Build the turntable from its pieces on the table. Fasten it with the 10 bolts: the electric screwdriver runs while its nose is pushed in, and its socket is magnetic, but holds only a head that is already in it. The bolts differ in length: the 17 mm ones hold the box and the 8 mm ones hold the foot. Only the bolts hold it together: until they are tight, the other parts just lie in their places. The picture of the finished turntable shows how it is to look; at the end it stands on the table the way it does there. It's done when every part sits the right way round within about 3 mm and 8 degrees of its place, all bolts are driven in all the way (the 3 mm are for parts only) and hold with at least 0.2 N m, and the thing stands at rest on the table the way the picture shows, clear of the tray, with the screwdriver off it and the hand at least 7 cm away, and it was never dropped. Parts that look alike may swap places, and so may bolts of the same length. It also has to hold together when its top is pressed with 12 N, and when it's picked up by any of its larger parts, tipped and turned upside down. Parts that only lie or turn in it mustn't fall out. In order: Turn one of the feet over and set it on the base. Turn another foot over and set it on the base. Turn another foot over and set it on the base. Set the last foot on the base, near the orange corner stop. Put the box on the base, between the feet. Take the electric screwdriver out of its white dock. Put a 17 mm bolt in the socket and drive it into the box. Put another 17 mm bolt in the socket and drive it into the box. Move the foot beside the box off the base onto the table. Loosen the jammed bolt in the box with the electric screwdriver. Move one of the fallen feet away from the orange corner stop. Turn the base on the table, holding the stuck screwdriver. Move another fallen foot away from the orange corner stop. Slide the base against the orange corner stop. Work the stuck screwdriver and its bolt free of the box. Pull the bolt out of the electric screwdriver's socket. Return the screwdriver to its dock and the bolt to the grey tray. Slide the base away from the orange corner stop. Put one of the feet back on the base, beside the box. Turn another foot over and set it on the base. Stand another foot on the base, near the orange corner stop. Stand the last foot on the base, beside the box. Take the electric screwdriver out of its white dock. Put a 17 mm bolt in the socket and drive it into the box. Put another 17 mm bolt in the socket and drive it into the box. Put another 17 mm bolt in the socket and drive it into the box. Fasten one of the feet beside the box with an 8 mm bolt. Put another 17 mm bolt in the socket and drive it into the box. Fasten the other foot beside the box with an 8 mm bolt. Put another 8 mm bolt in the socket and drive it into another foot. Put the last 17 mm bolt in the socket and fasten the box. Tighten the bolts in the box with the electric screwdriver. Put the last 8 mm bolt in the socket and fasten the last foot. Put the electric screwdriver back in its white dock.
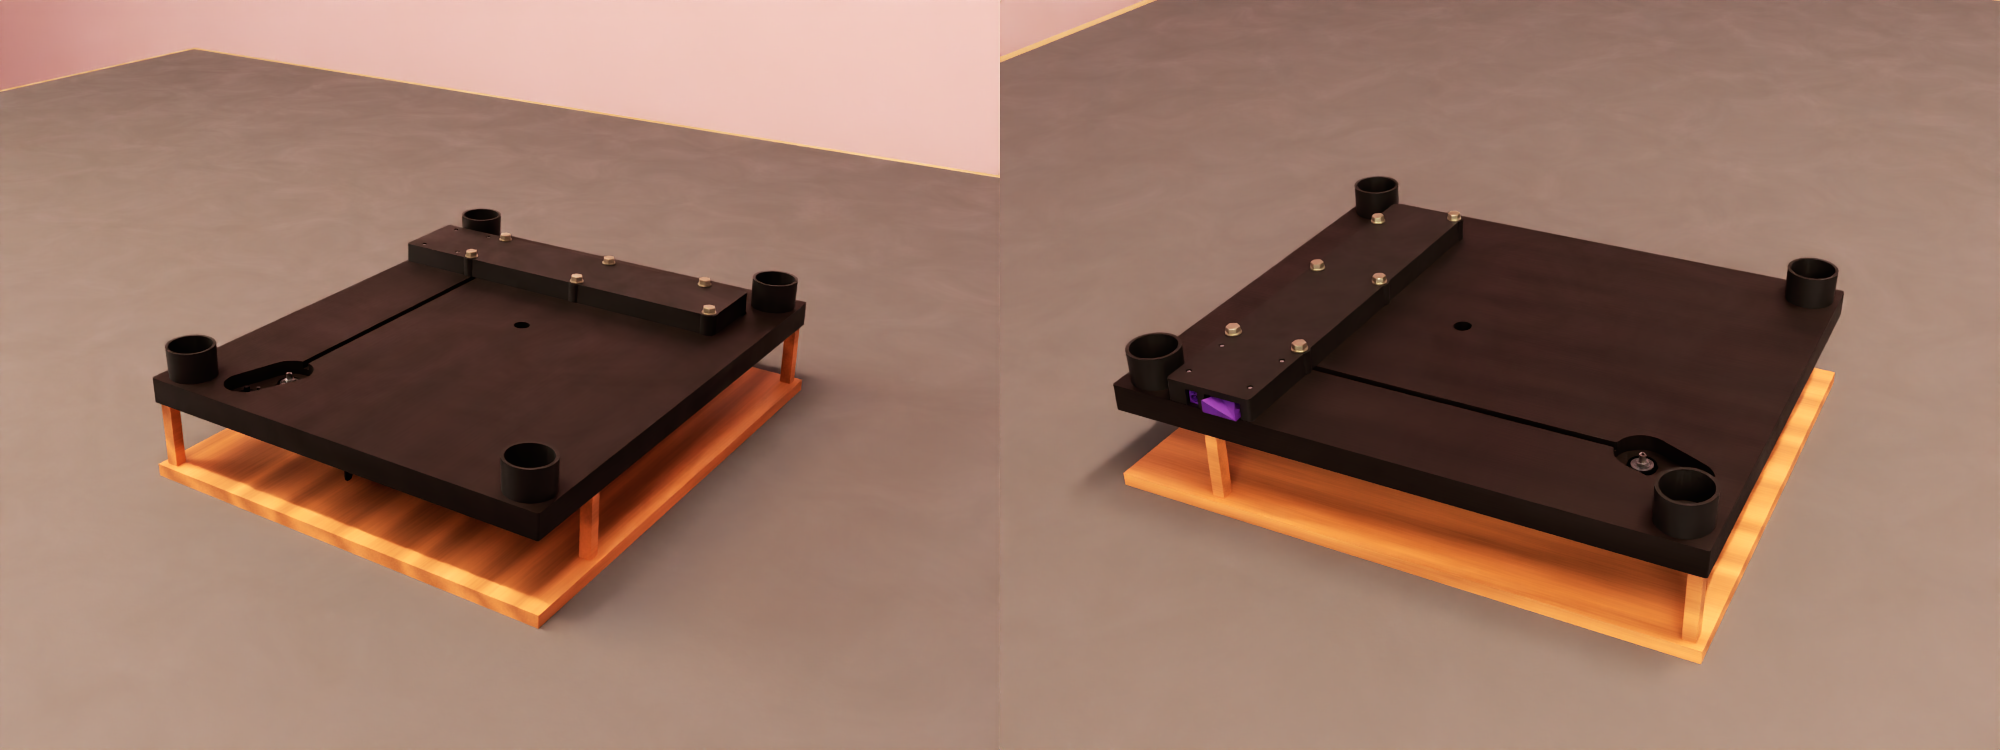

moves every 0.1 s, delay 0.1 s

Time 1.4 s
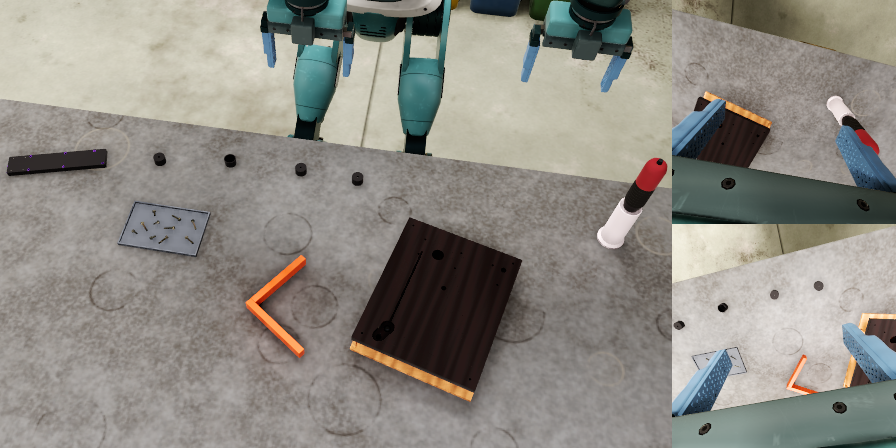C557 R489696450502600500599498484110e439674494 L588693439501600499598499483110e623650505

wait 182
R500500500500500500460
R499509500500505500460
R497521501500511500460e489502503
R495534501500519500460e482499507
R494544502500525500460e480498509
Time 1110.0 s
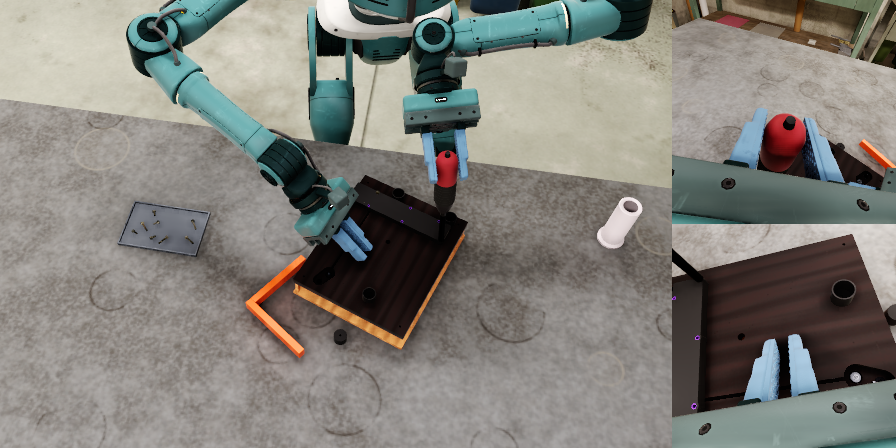C557 R514753398561571464451498413012e426700466 L545704399508538408401510496034e612677464

hold
hold
hold
L498502500
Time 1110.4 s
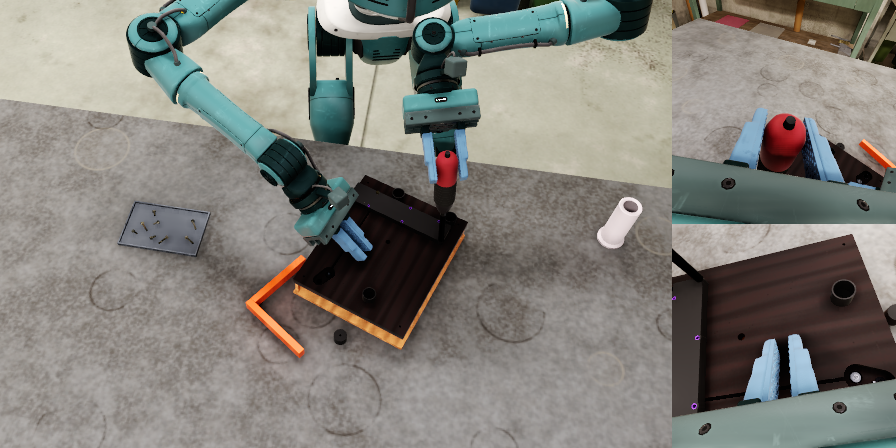C557 R514753398561571464451498413012e426700466 L545704399508538408401510496034e612677464

L500503499
L501503499
L502503499
L502503498502500497500
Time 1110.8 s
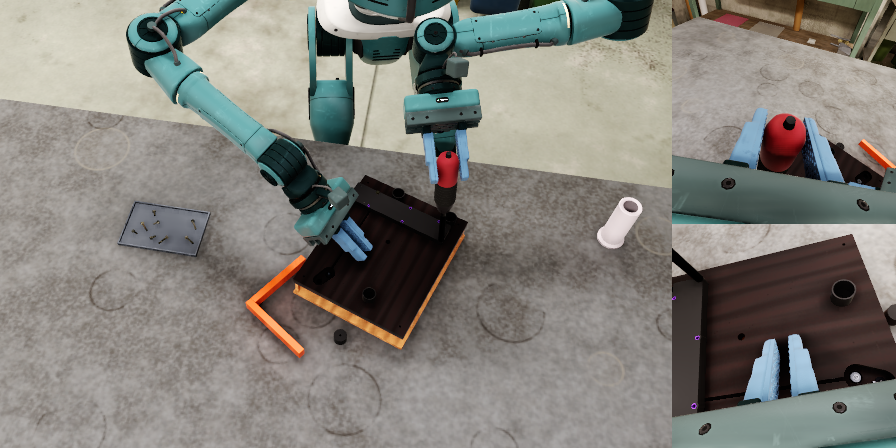C557 R514753398561571464451498413012e426700466 L545704399507539408400509496034e612678464

hold
hold
hold
hold
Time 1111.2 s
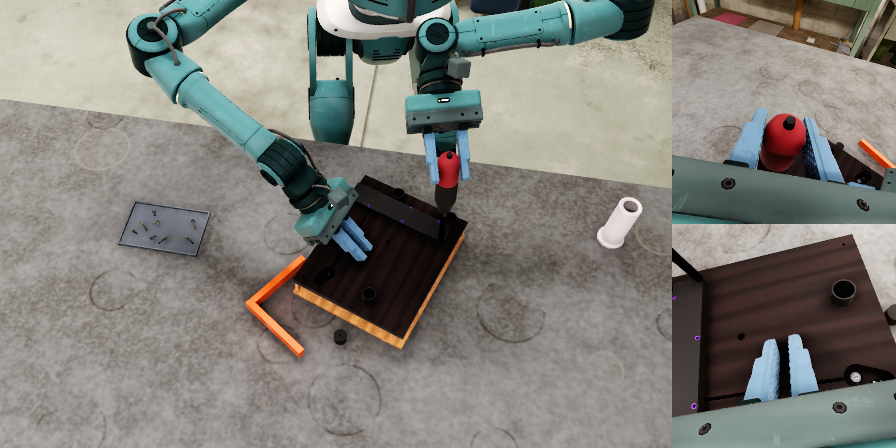C557 R514753398561571464451498413012e426700466 L545704399507539408400509496034e613678464

hold
hold
hold
hold
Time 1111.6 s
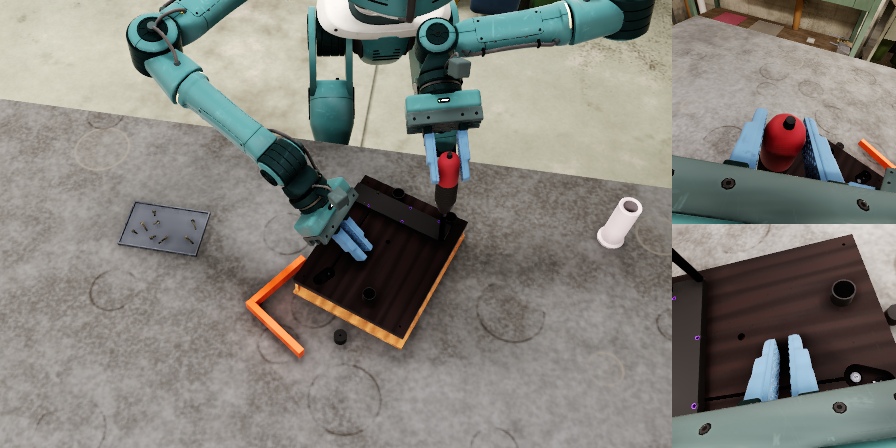C557 R514753398561571464451498413012e426700466 L545704399507539408400509496034e613678464

hold
hold
hold
hold
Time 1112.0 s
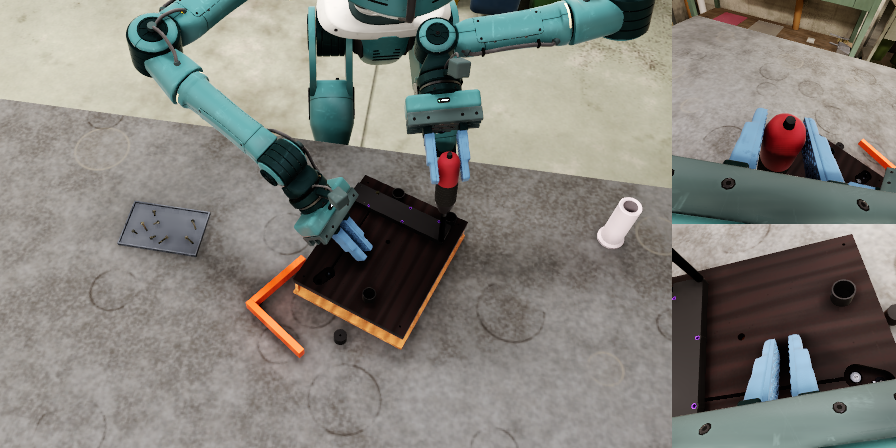C557 R514753398561571464451498413012e426700466 L545704399507539408400509496034e613678464

hold
L502503499
L503502498
hold
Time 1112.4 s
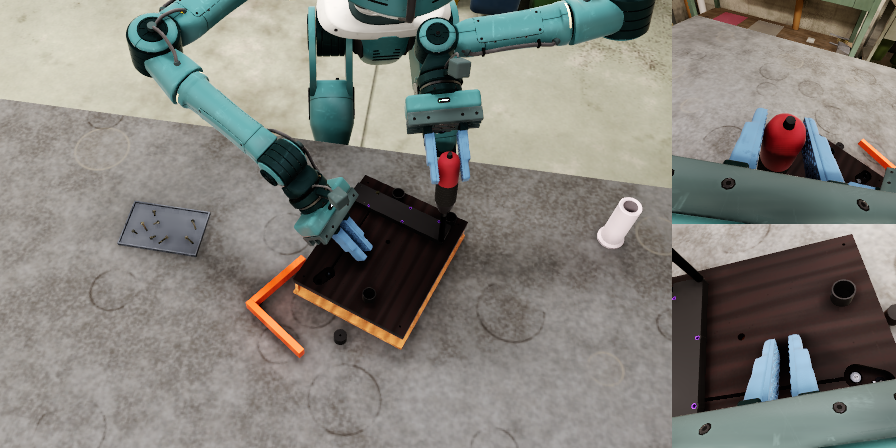C557 R514753398561571464451498413012e426700466 L545704399507539408400508496034e613678464

hold
hold
hold
hold
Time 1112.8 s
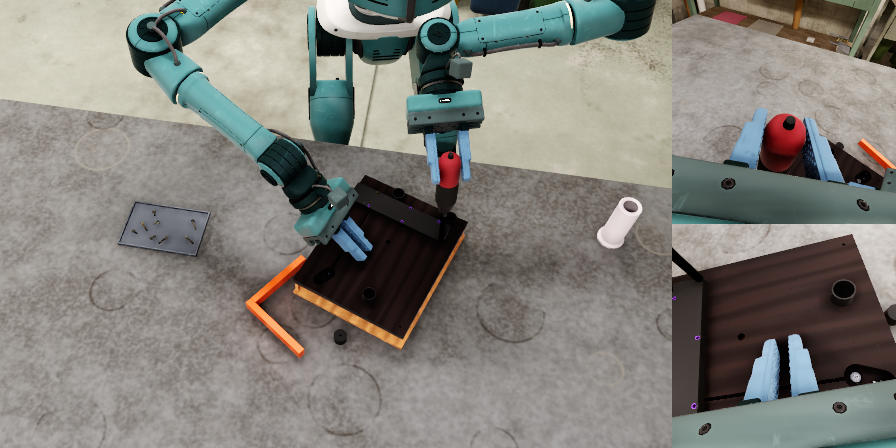C557 R514753398561571464451498413012e426700466 L545704399507539408400508496034e613678464

hold
hold
hold
hold
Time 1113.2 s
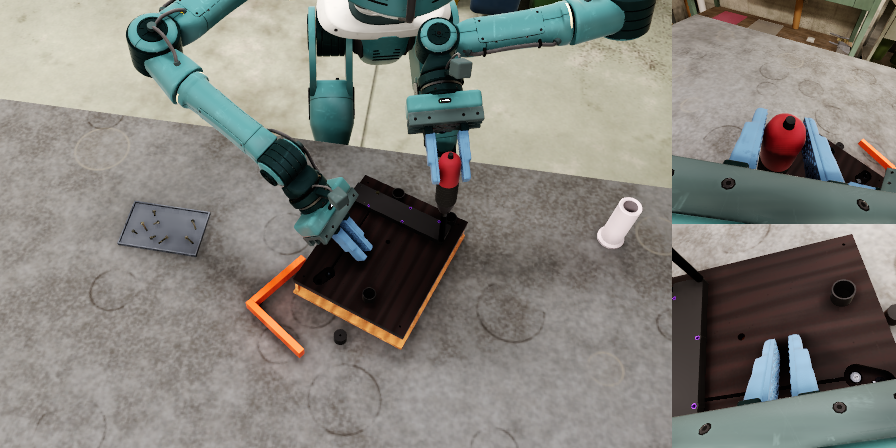C557 R514753398561571464451498413012e426700466 L545704399507539408400508496034e613678464

hold
hold
hold
hold
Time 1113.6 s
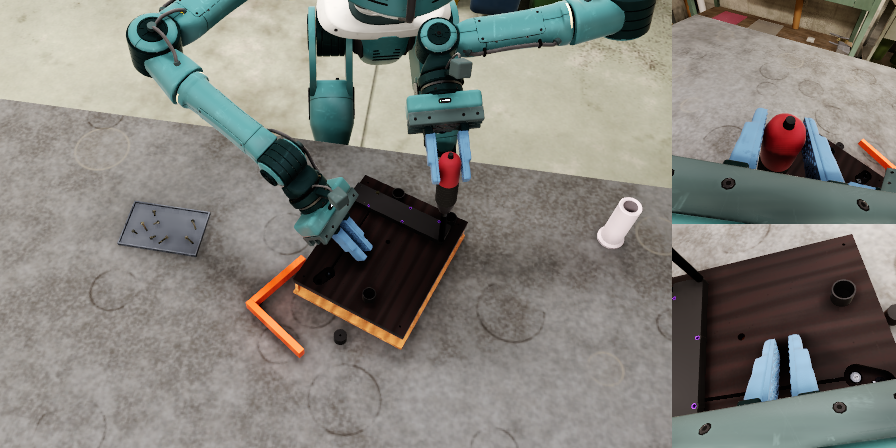C557 R514753398561571464451498413012e426700466 L546704399507539408400508496034e613678464

hold
L503502498502500496500
L503501498
L503501498502499496500
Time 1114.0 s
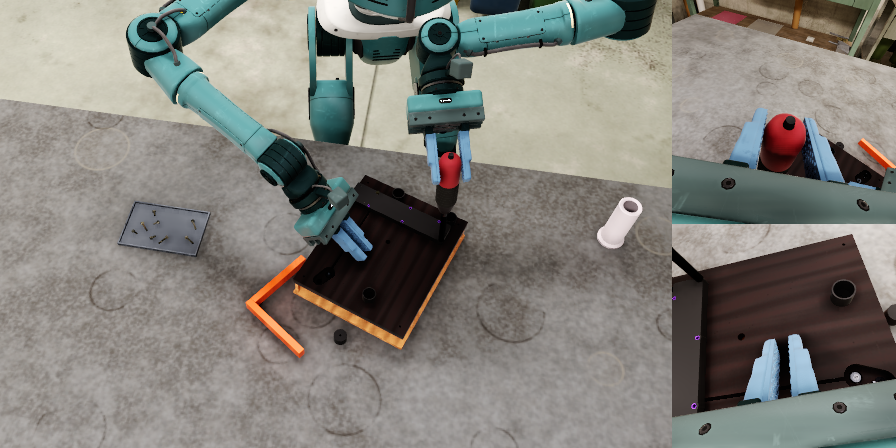C557 R514753398561571464451498413012e426700466 L546704399506540408400508497034e614678464

L503501498
hold
hold
hold
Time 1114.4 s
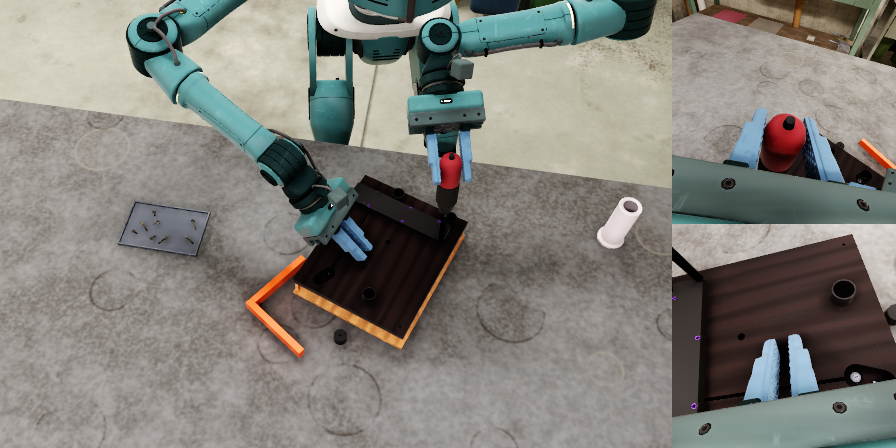C557 R514753398561571464451498413012e426700466 L546704398506540409400508497034e614678464

hold
hold
hold
hold
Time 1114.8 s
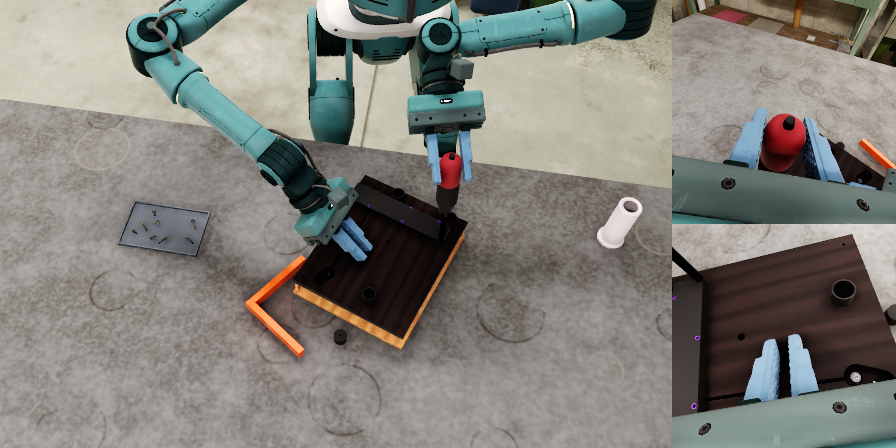C557 R514753398561571464451498413012e426700466 L546704398507540409400508496034e614678464

hold
hold
hold
hold
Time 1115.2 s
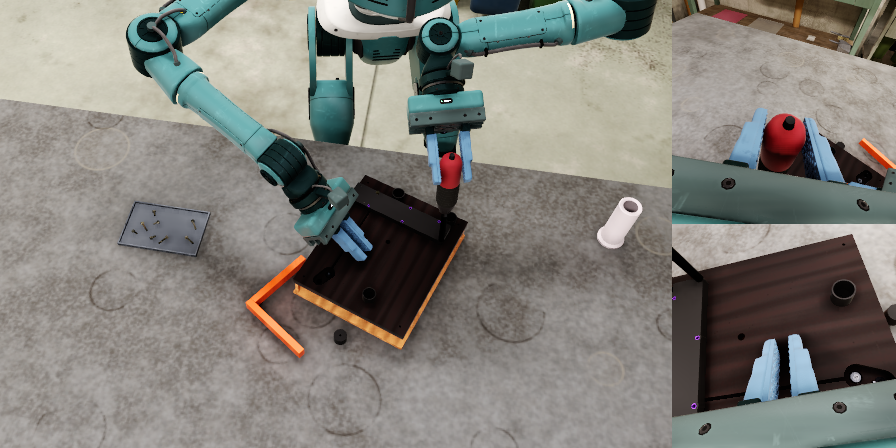C557 R514753398561571464451498413012e426700466 L546704398507540409400508496034e614678464

hold
hold
R495518500
R495517500
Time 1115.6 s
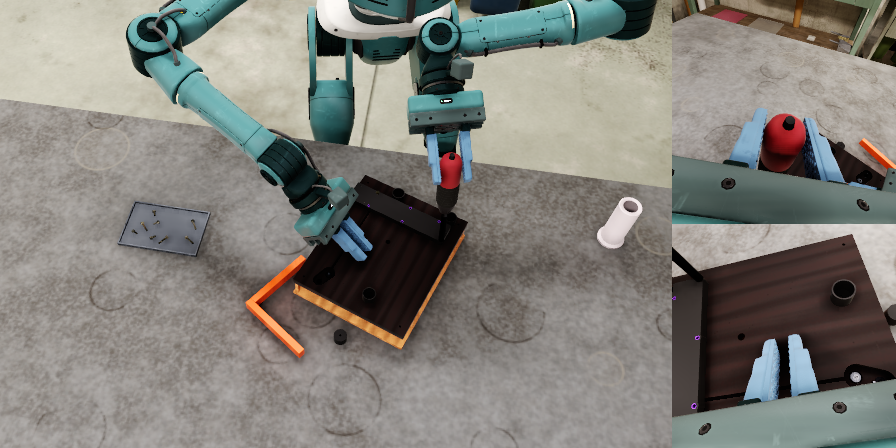C557 R514753398561571464451498413012e426700466 L546704398507540409400508496034e614678464

R495516500
R495515500 L502501499502500496500
R495514500
R495512500
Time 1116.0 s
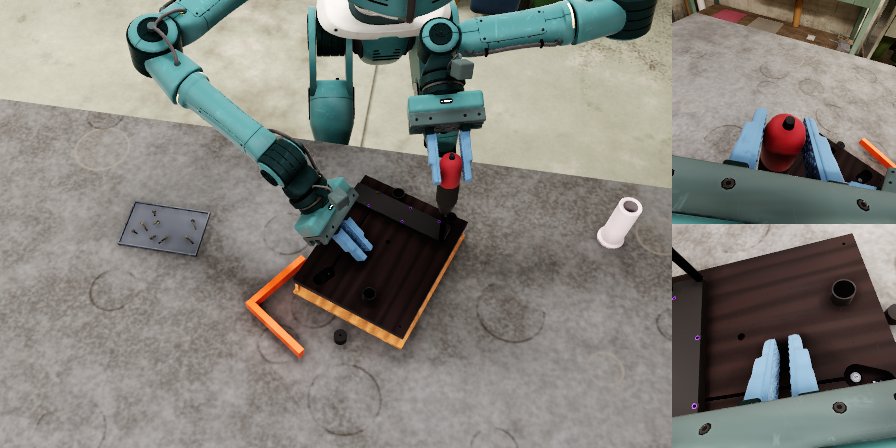C557 R514753398560571464451498413012e426700465 L546704398506541409400508497034e614678464

hold
hold
hold
hold
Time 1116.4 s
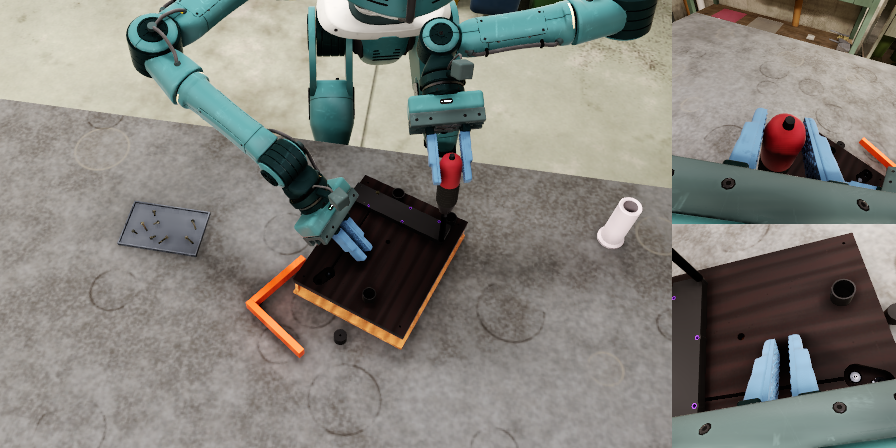C557 R514753398560572464451498413012e426700465 L546704398506541409400509497034e614678464

hold
hold
hold
hold
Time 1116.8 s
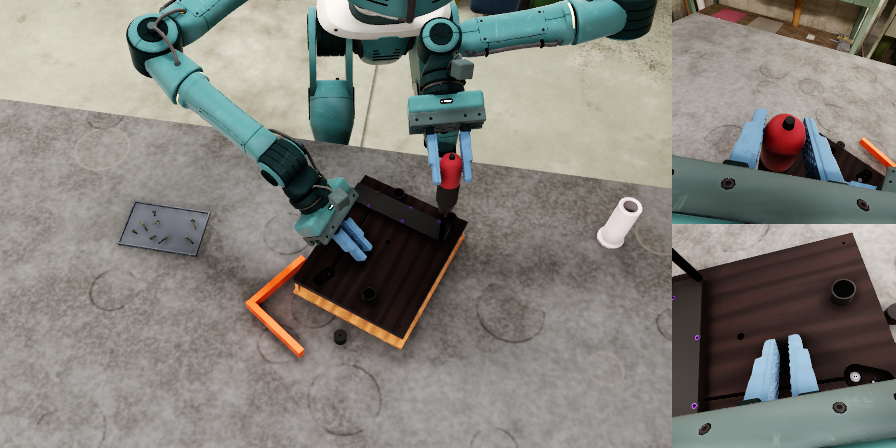C557 R514753398560572464451498413012e426699465 L546704398506541409400509497034e614678464

hold
hold
hold
hold
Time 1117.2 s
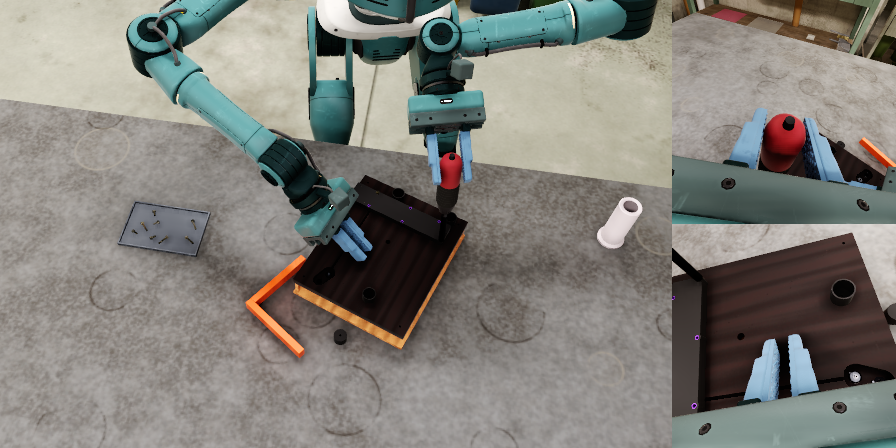C557 R514753398560572464451498413012e426699465 L546704398506541409400509497034e614678464

R495511501
hold
R496510501
R496509501
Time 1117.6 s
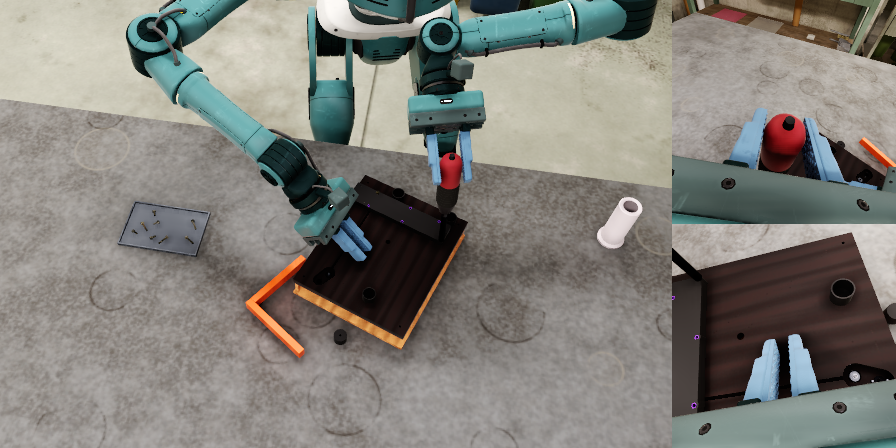C557 R514753398560572464451498413012e426699465 L546704398506541409400509497034e614678464

hold
hold
R497508501
hold
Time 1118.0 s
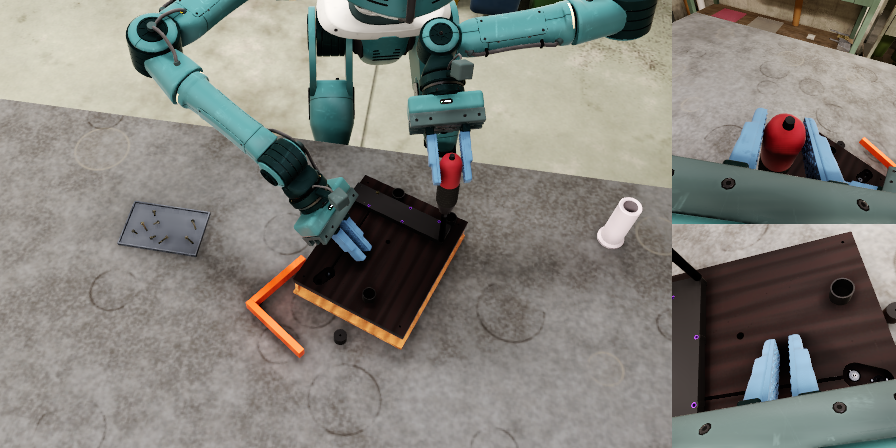C557 R514753398560572464450498413012e426699465 L546704398506541409400509497034e614678464

hold
hold
hold
hold
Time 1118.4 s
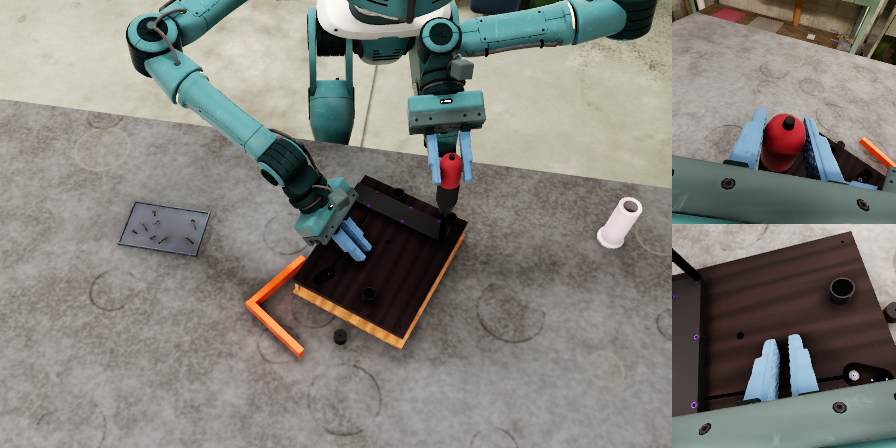C557 R514753398559572464450498413012e426699465 L546704398506541409400509497034e614678464

hold
hold
hold
hold
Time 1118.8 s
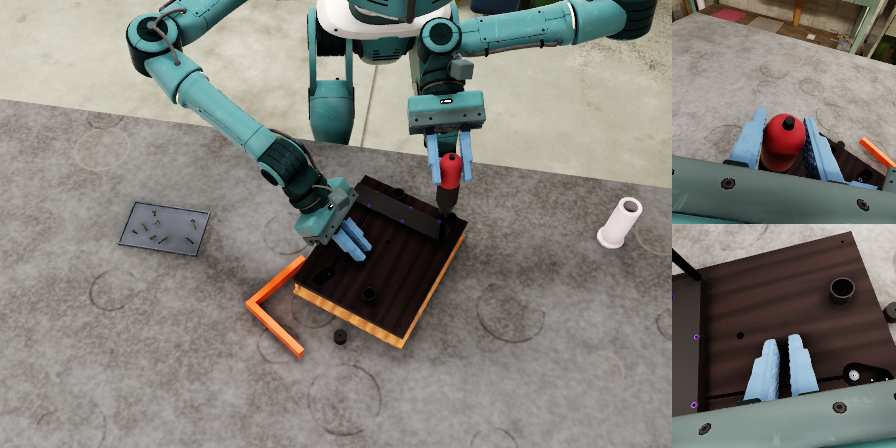C557 R514753398559572464450498413012e426699465 L546704398506541409400509497034e614678464

R497506501
R498502501501500501500
R500496501
R503487499 L503501500501499497500
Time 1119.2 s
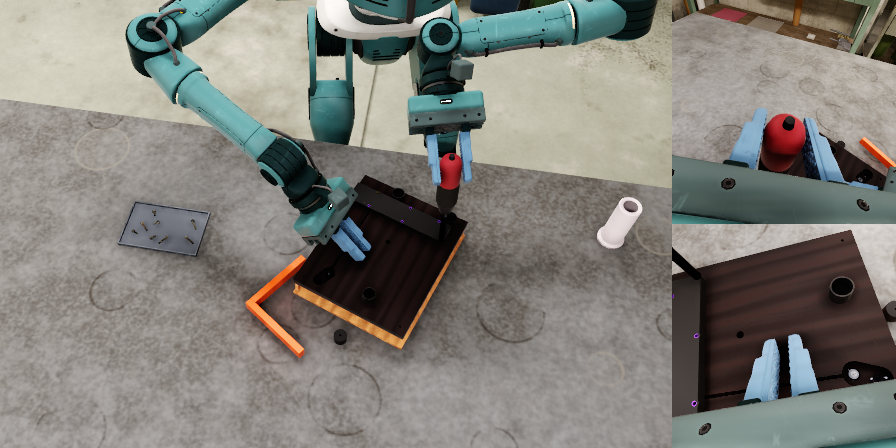C557 R513752399559573465450498413011e426699465 L546704398506541409400509497034e614677464

R511484493
R523490485500501500500
R532496480 L502501500
R536499478500501501500
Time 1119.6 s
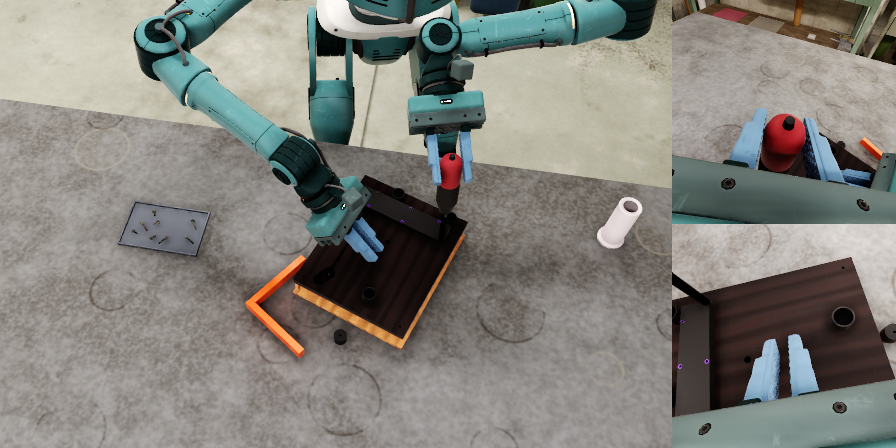C557 R522748393559573465450498413011e434697459 L546704398507541409400509497034e614677464

R533503480
R525508485
R513511492
R505510497
